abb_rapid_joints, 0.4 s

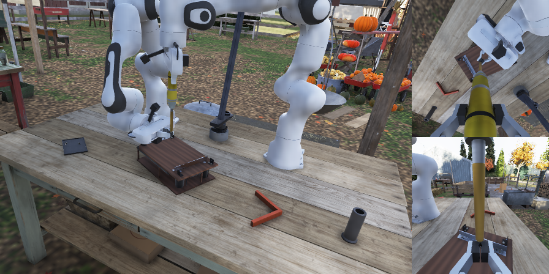R joints -4 21 23 143 105 77 15, 439 -26 181, 0 100 0, 100 0 0, 2. L joints 40 -4 5 113 0 71 -4, 437 -19 398, 0 2 -100, -75 -66 -1, 34. Camera 1263 511 648, -82 -38 -43, -45 89 8
T_ROB_R: MoveAbsJ [-3.9,20.6,23.5,142.9,105.2,77.0,15.2], vmax, fine, tool0;
T_ROB_R: g_MoveTo 1.7;
T_ROB_L: MoveAbsJ [39.9,-4.2,5.2,113.5,0.3,71.3,-3.7], vmax, fine, tool0;
T_ROB_L: g_MoveTo 33.7;

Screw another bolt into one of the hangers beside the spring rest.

T_ROB_R: MoveAbsJ [-4.0,19.2,23.7,143.4,105.4,77.1,16.1], vmax, fine, tool0;
T_ROB_R: g_MoveTo 0.0;
T_ROB_L: MoveAbsJ [39.9,-4.2,5.2,113.3,0.3,71.5,-3.7], vmax, fine, tool0;
T_ROB_L: g_MoveTo 0.0;
